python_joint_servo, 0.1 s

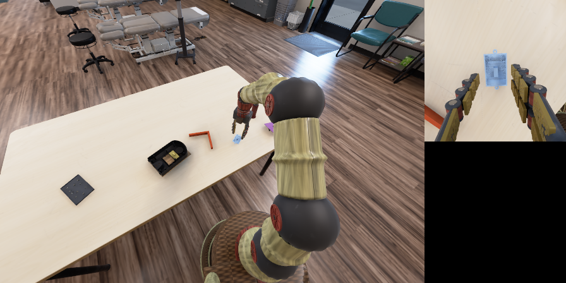R joints 6 13 36 81 0 50 -148, 622 -58 61, 0 0 -100, -61 -79 0, 52. Torso joints 71. Base. Camera 50 181 793, 58 -8 -81, -13 -99 0
arm.servo_j([0.100, 0.229, 0.630, 1.408, 0.003, 0.873, -2.582])
arm.gripper.move(0.052)
torso.move(0.071)
base.move(0.000, 0.000, 0.000)

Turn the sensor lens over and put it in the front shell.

arm.servo_j([0.095, 0.245, 0.637, 1.403, -0.009, 0.865, -2.569])
arm.gripper.move(0.026)
